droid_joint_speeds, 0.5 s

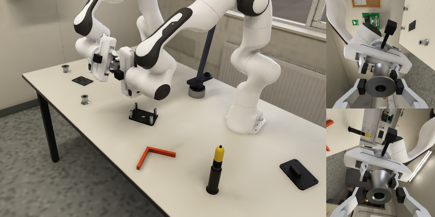R joints -8 12 26 126 100 74 -67, 560 -19 336, 0 100 0, -31 0 95, 54. L joints 13 11 4 126 102 78 -49, 559 19 333, -1 -100 0, 0 0 -100, 50. Camera 1164 944 818, -58 -62 -53, -74 67 4

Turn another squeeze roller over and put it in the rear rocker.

[-0.08, -0.10, -0.07, 0.08, -0.14, 0.06, 0.04, 0.32, -0.02, -0.10, -0.04, 0.08, -0.17, -0.10, 0.05, 0.51]
